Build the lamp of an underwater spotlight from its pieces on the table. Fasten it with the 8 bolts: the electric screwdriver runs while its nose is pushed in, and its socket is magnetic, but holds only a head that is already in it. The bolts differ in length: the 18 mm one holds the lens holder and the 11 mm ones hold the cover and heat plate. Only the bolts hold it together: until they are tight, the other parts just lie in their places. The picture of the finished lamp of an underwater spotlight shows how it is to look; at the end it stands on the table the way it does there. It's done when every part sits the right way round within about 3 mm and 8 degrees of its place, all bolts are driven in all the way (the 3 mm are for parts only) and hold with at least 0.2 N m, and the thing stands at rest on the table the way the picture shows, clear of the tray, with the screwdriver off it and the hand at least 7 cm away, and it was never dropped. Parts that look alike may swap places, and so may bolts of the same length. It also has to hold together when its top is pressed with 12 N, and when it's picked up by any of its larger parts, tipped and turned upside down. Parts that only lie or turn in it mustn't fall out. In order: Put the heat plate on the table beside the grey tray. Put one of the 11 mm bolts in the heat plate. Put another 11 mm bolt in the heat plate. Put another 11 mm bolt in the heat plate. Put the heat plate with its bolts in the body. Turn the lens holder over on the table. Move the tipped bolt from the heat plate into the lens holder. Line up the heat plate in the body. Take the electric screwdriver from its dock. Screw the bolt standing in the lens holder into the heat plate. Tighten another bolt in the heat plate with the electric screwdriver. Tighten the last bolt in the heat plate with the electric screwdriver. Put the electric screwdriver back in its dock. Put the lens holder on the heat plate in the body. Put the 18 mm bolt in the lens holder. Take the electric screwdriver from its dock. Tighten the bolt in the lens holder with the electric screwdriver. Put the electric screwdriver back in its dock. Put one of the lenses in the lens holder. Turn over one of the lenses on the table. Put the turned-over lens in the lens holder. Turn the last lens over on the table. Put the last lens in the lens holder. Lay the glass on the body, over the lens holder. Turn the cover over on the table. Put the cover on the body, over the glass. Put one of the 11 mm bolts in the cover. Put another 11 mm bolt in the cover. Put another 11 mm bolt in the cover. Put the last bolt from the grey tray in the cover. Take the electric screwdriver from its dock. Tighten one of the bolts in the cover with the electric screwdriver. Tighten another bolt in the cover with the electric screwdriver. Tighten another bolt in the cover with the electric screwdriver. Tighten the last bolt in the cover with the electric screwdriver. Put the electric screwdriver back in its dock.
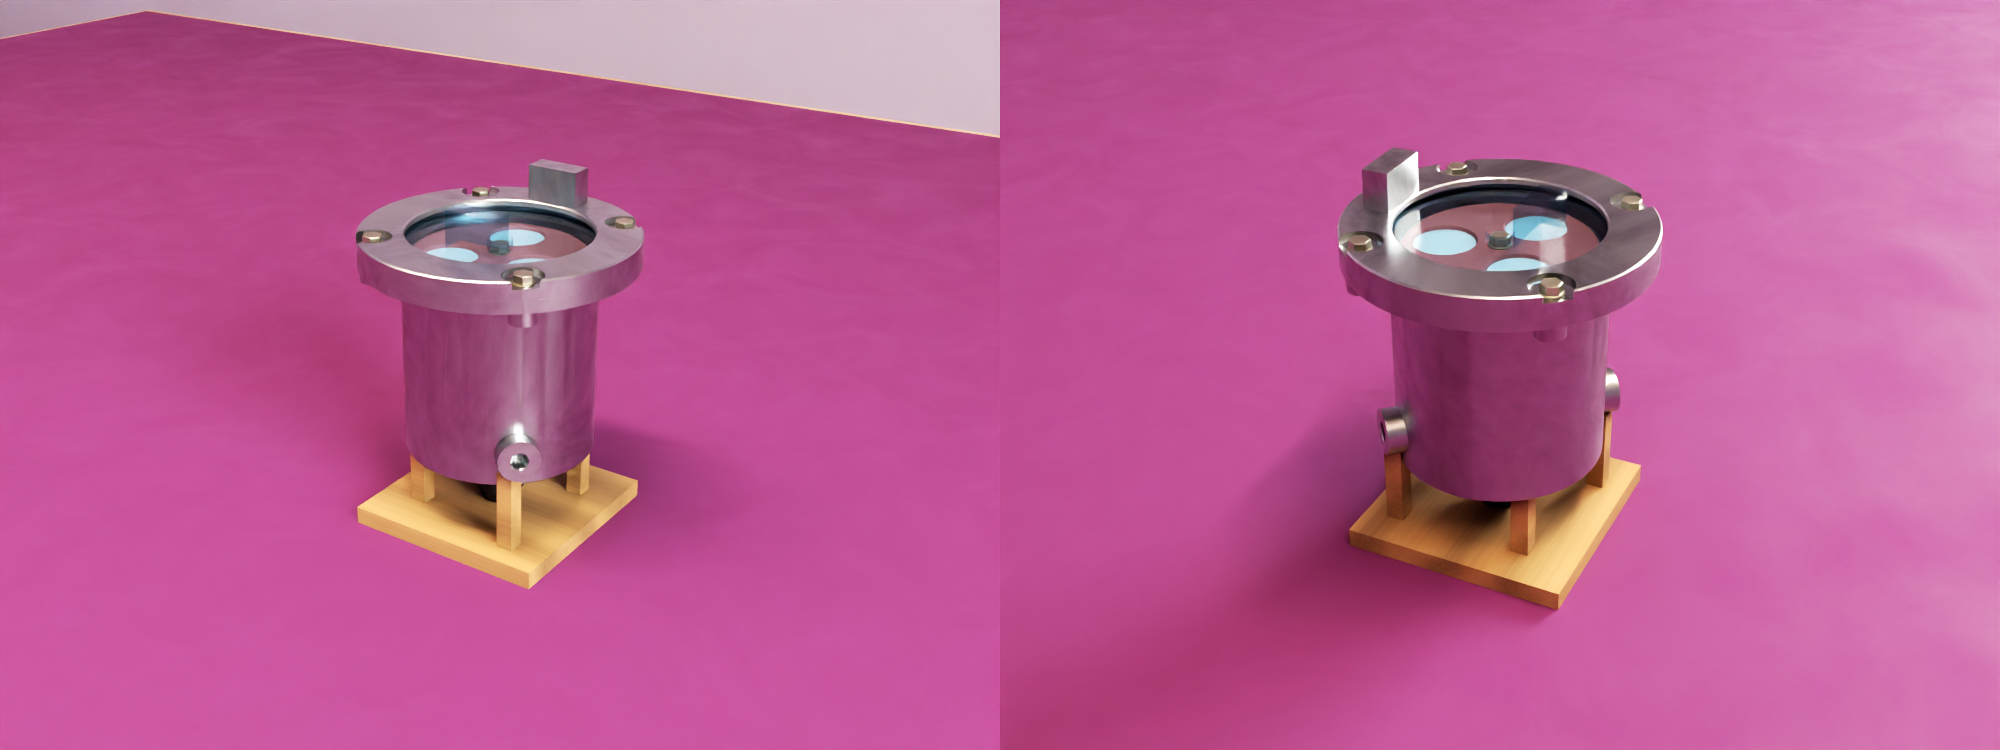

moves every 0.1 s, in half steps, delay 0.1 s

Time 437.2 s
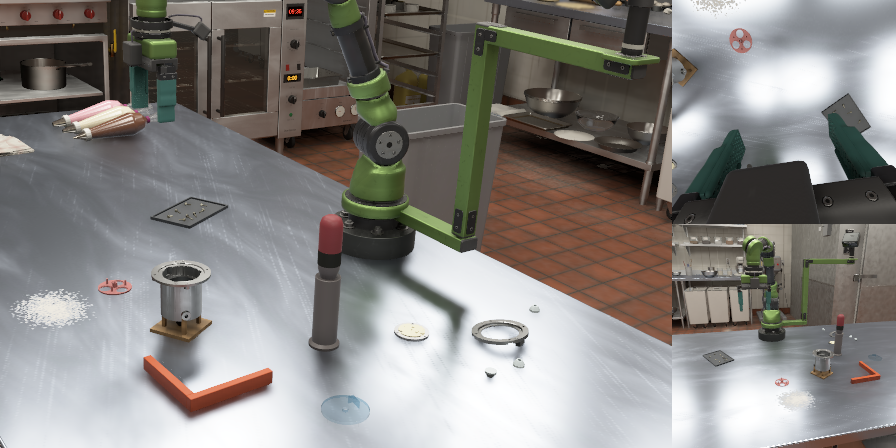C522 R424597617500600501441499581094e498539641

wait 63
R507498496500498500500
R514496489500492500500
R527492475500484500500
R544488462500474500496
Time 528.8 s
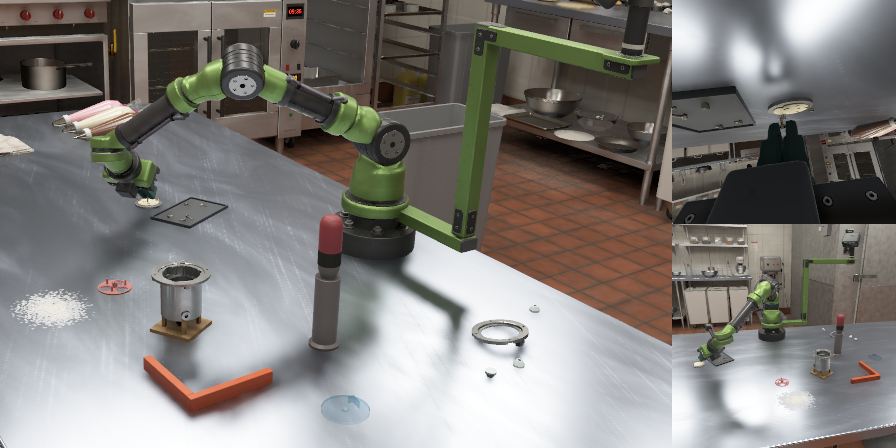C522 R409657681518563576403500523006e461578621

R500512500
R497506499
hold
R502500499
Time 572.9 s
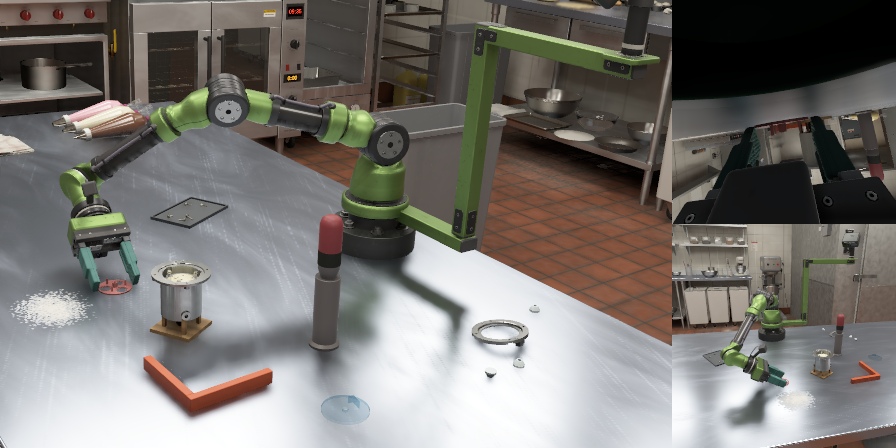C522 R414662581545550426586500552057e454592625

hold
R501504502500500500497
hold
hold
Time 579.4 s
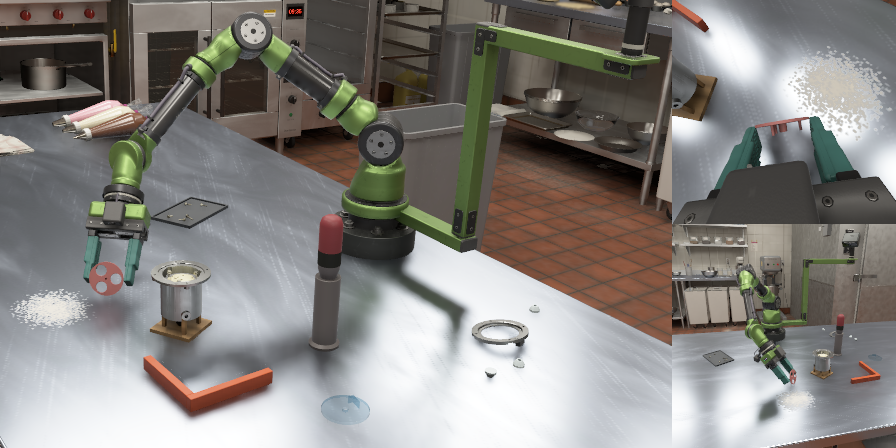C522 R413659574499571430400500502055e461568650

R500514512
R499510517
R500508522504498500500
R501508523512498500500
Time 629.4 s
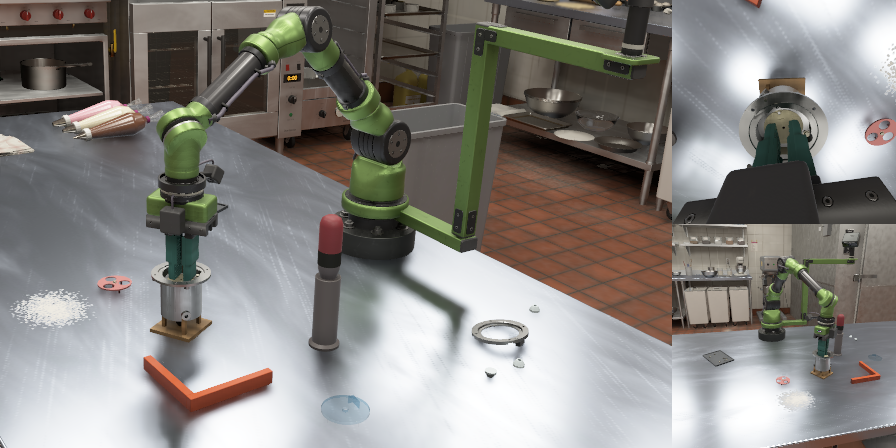C522 R447644553499600503403499524013e487556610

R503502501
R503502501
hold
R501502502
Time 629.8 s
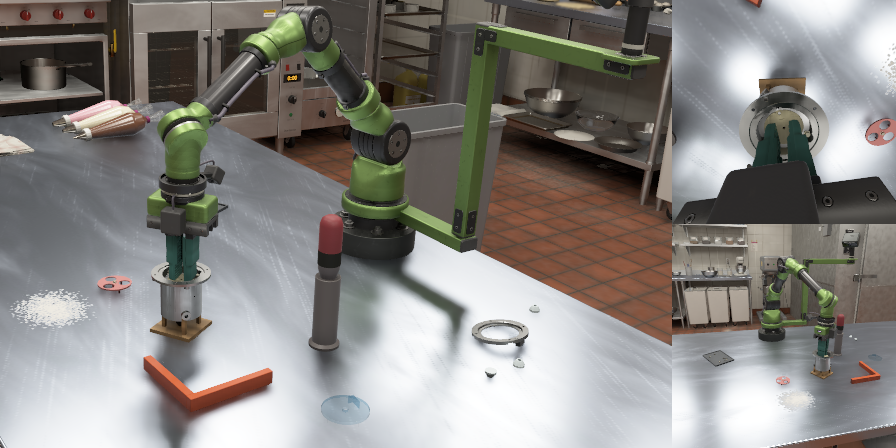C522 R447644553499600503403498524013e487556610

hold
hold
R500502500
hold
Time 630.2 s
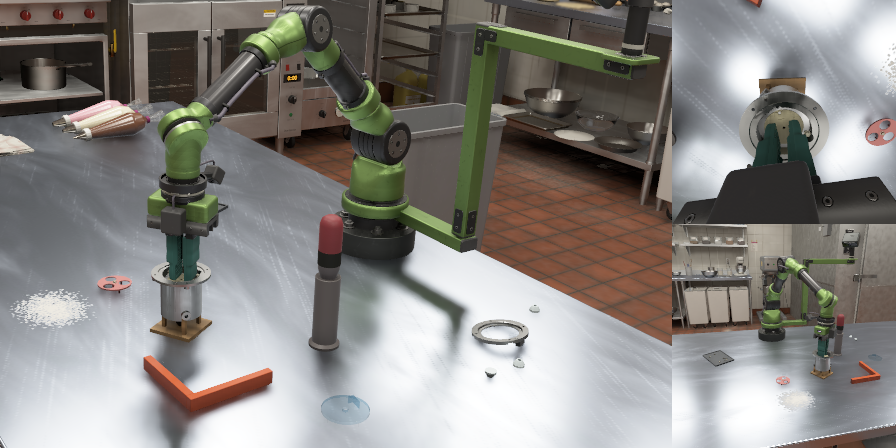C522 R447644553499600503403498524013e487556610

hold
hold
hold
hold
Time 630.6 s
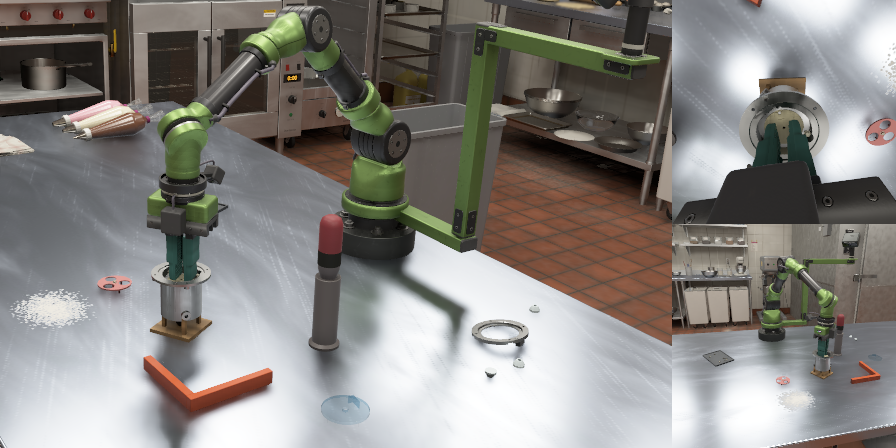C522 R447644553499600503403499524013e487556610

hold
hold
hold
hold
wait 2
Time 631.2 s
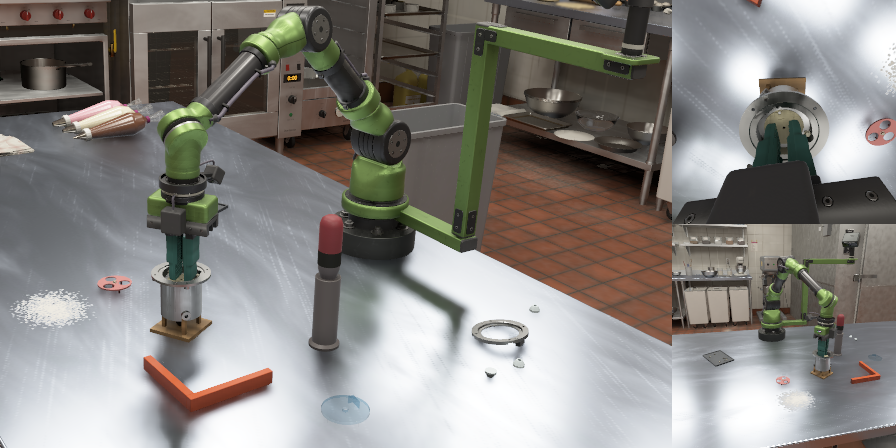C522 R447644553499600503403499524013e487556610

R500498500
R500492500
R499484498
R497476492503502498500
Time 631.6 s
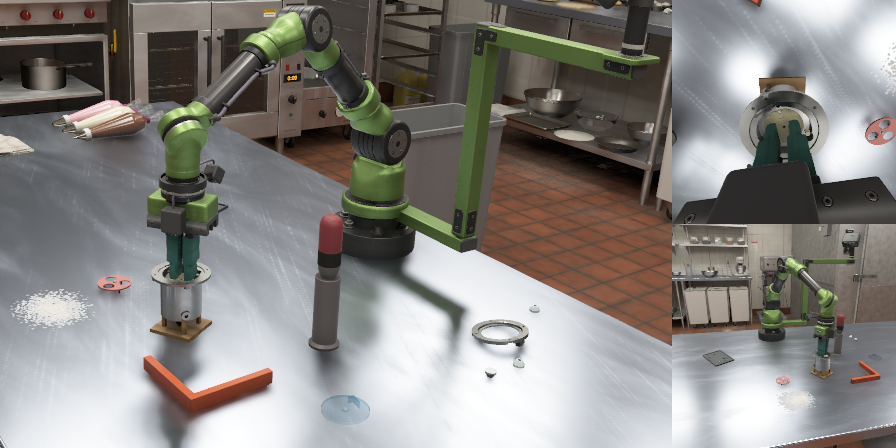C522 R447643553499600503403499524013e487556610

R494472487508502497500
R491472479512500497500
R492472472517498496500
R494472468518500495500
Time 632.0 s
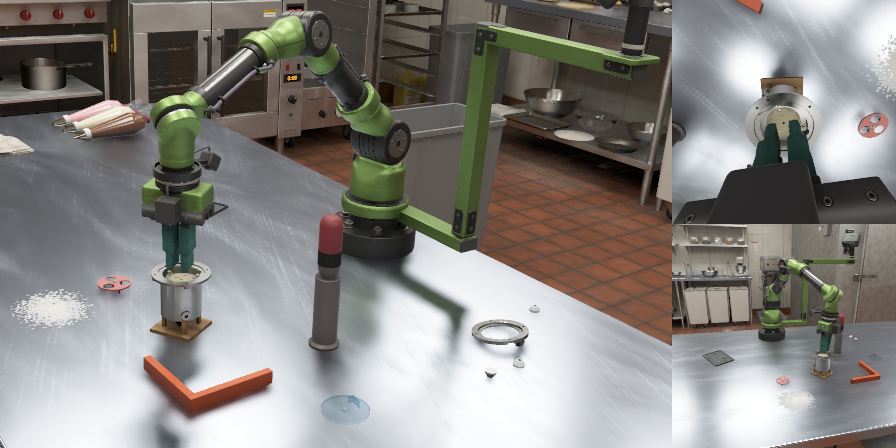C522 R446638550501600509403499524013e487559607

R492476469518500495500
R495482477516500495500
R497490485511500498500
R499494491504500500500
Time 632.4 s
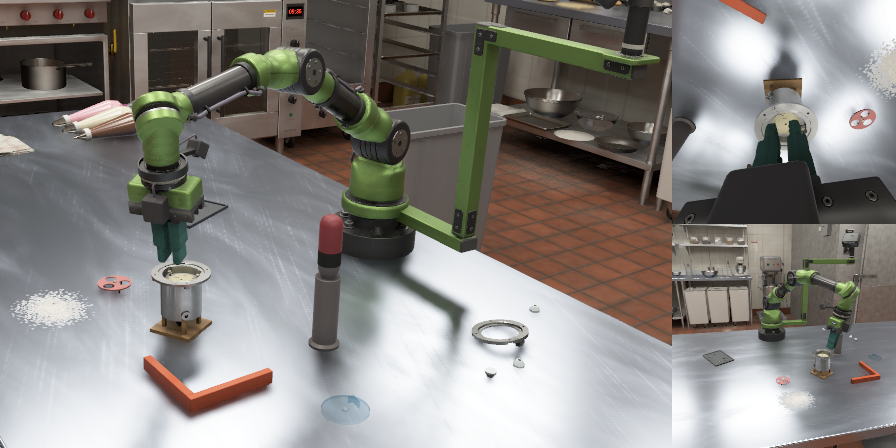C522 R445632544505597522403499524013e485572596

hold
hold
hold
hold
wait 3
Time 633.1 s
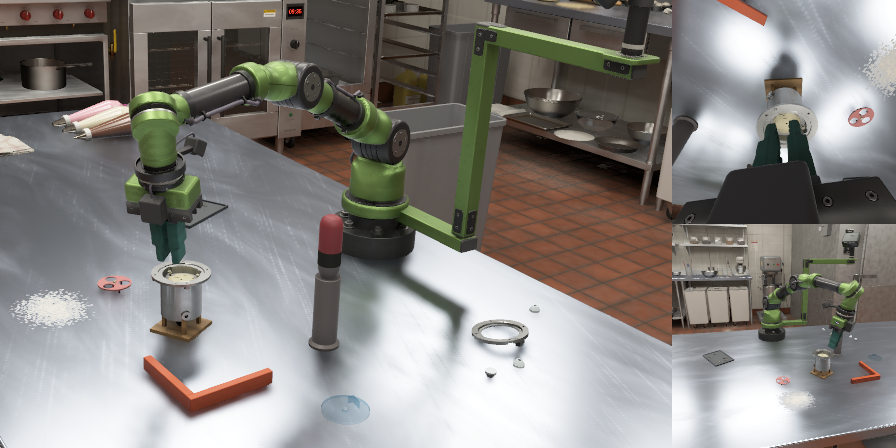C522 R445631543505597524403499524013e485575593

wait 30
R506496501
R516488502498500501511
R533472500496502500500
R550456501494504502523
R565446506494504502500
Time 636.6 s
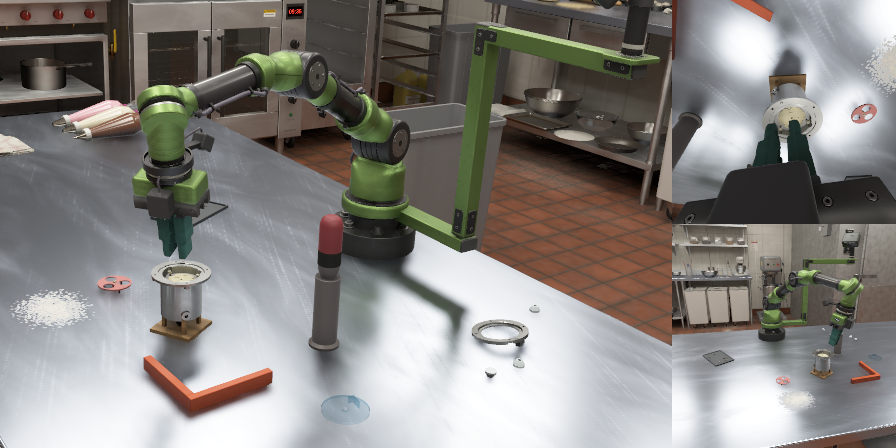C522 R448628543505597522403499525013e487570596

R578442510492504503535
R586444511491504504500
R587450510491504501516
R587456513491504501500
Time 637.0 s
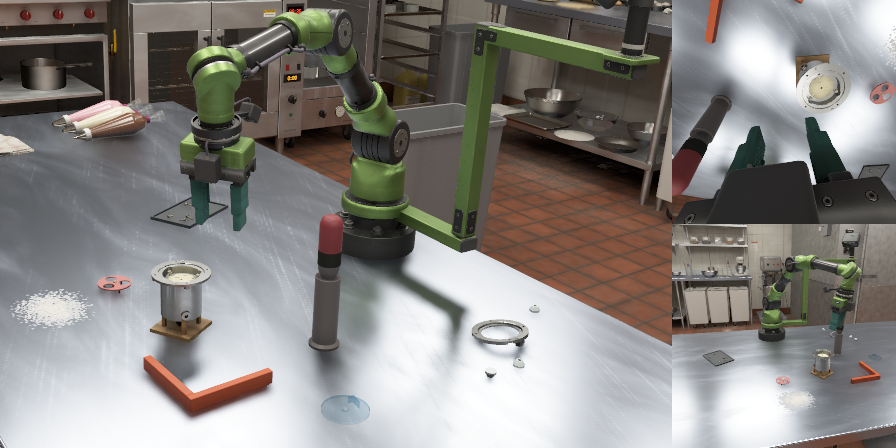C522 R465616545503599515404498528048e498554605

R589462516489504502505
R590468514491504504500
R590472511491506504500
R586480509491504501500
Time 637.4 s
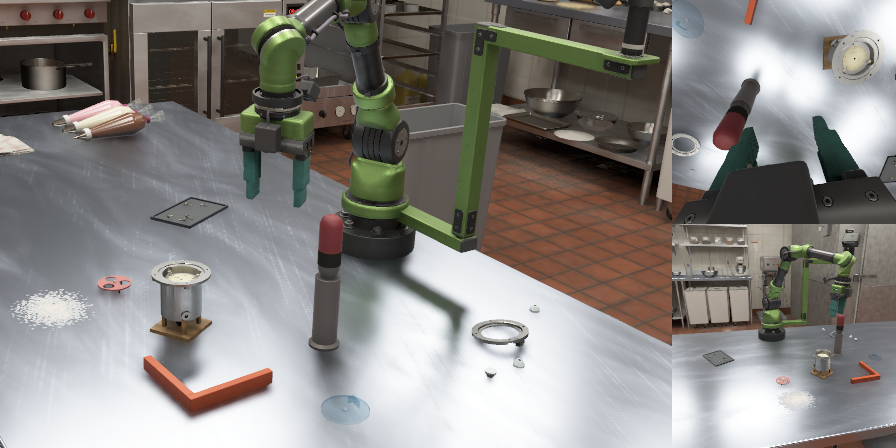C522 R484608548501600508405499531062e509543617

R581490507491504501500
R563498505494504502500
R539500506497502502500
R518500503
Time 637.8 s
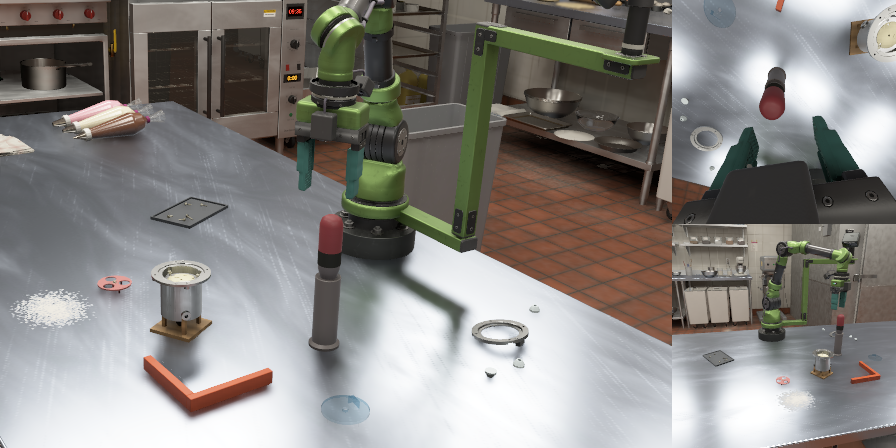C522 R502605549499600501406499534062e516538625

R507500500
hold
hold
hold
hold
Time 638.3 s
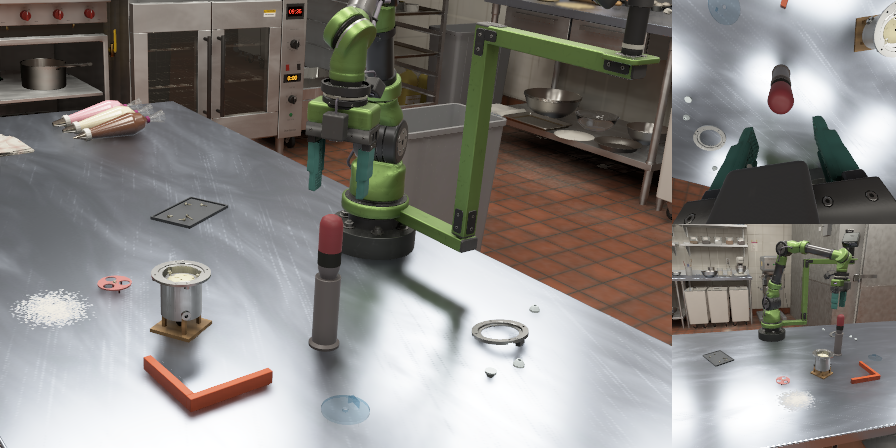C522 R504605550499600500406499534062e517538626

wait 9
R500502500
R500510500
R499520498
R497532495
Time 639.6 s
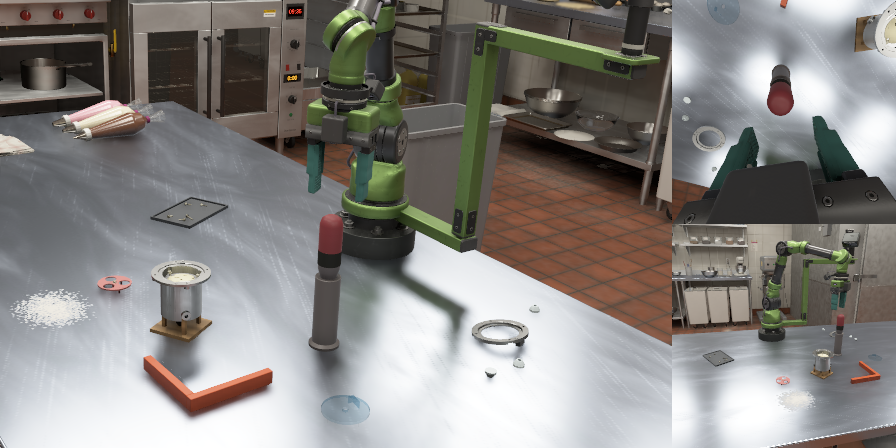C522 R504606550499600500406499534062e517538626

R497544492
R496556491
R495562489499500498494
R497560488
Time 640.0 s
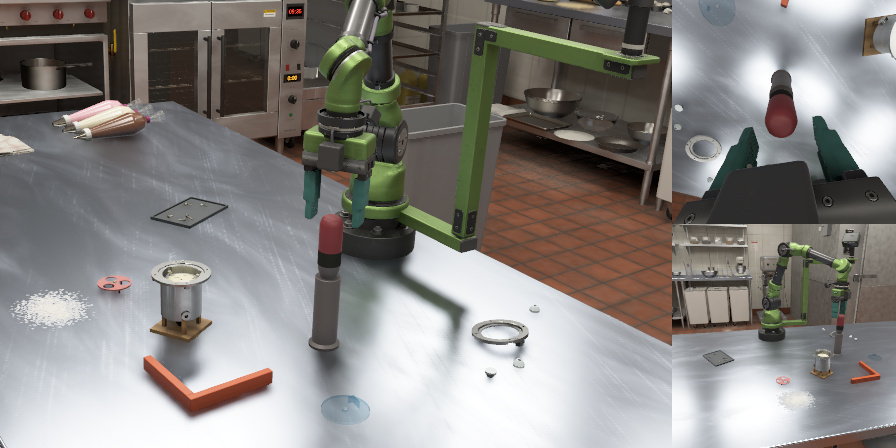C522 R503619547500600500406499534062e515540621

R498556489500500500490
R499548491
R497538492
R498528494
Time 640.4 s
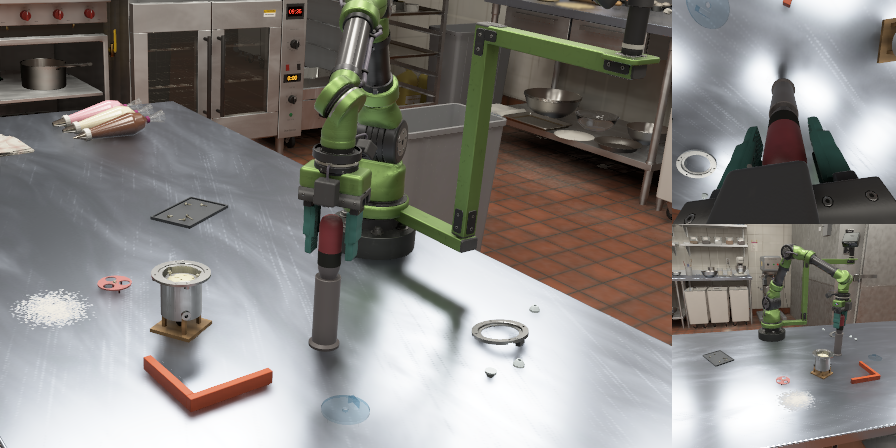C522 R503630545500600501406499534052e513542616

R501520497
R501514497
R499508498
hold
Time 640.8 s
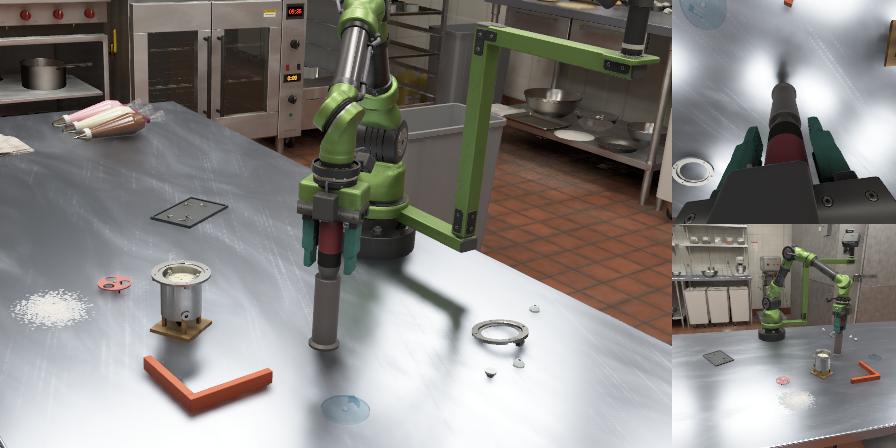C522 R503633545500600500406499534052e513543615

R500500500
R500500500500500500460
R500500500500500500460
R500500500500500500460
R500500500500500500460
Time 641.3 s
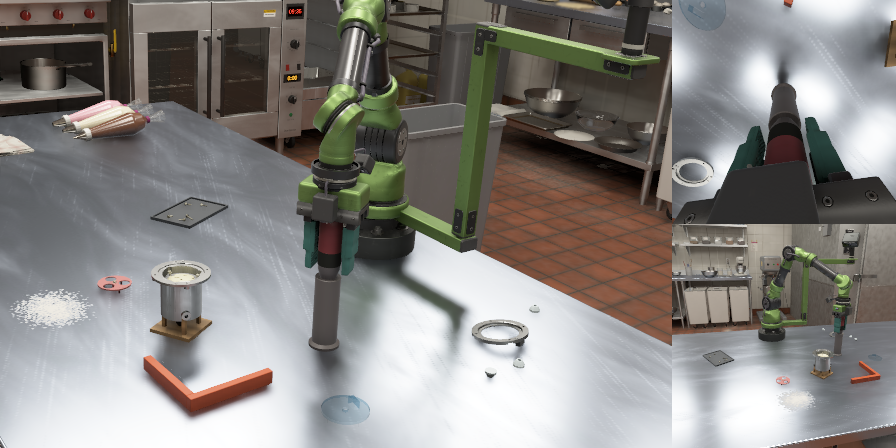C522 R503633545500600500406499534040e512543614

R502500499500500500490
R502500499500500500490
R502500499500500500490
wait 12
R502496499
R503488501
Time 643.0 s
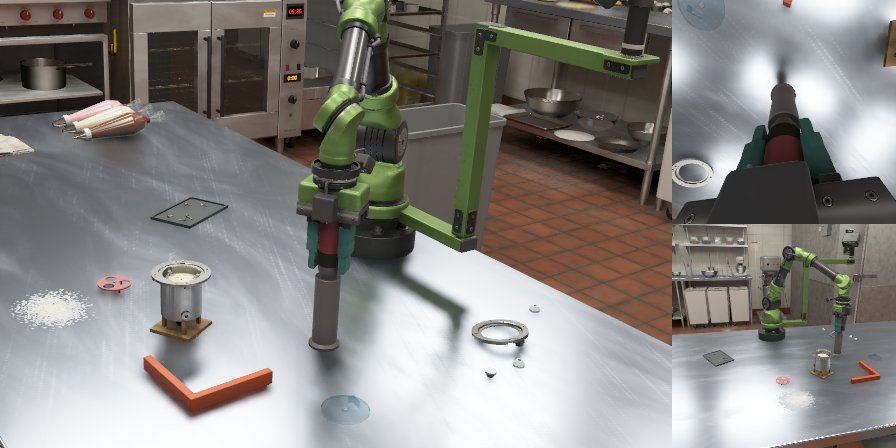C522 R503633545499600501406499534036e513543614

R503472501497500499500
R500456500
R497440499
R497430499
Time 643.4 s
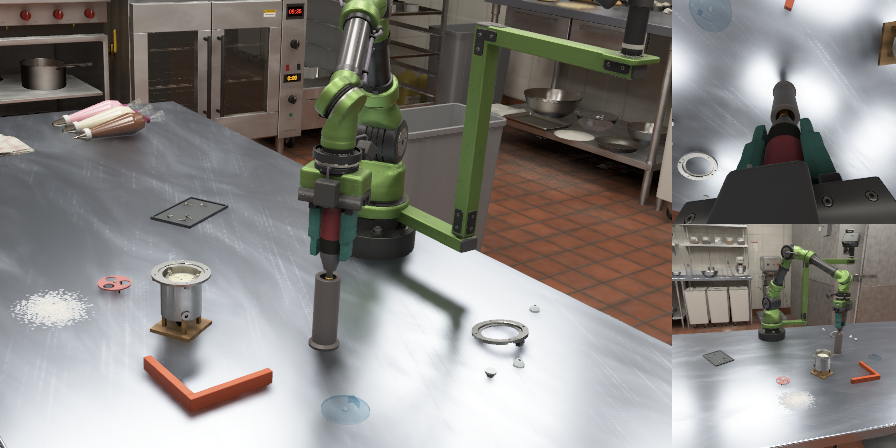C522 R503624545499600500406500534036e514541618

R498424501
R499422503
R493426504
R483434506500504500500
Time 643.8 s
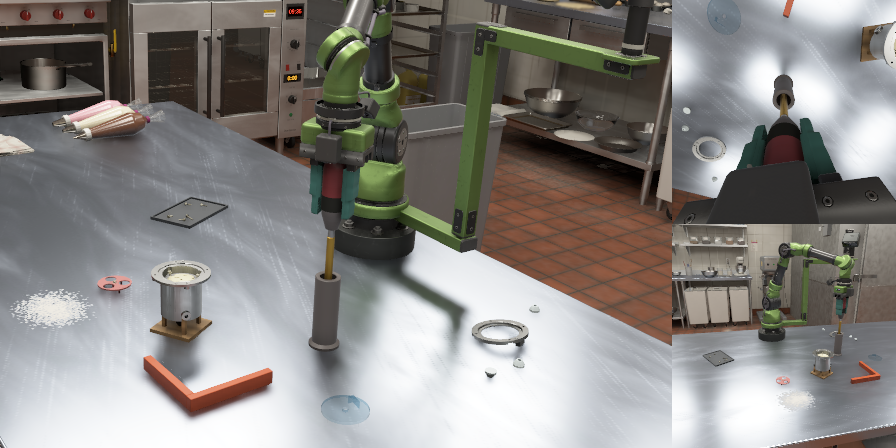C522 R503610545499600499406500534036e515540621

R465448513500508500500
R447462522501512502500
R431478530500514500500
R417490534500518500500
